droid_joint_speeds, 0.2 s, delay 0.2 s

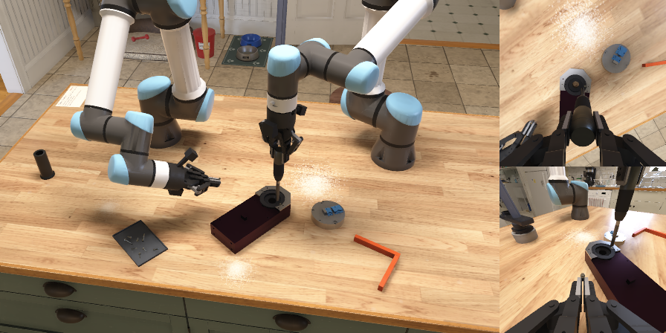R joints -5 14 121 86 43 32, 409 -141 116, -45 78 -45, 87 50 0, 2. L joints 31 1 105 106 90 -2, 402 54 243, 0 0 -100, 55 84 0, 30. Camera 1408 142 1025, -76 -13 -64, -16 99 -1

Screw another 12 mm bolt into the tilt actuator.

[0.00, 0.00, 0.00, 0.00, 0.00, 0.00, 1.00, 0.30, 0.29, -0.51, -0.22, 0.03, -0.53, 1.00]
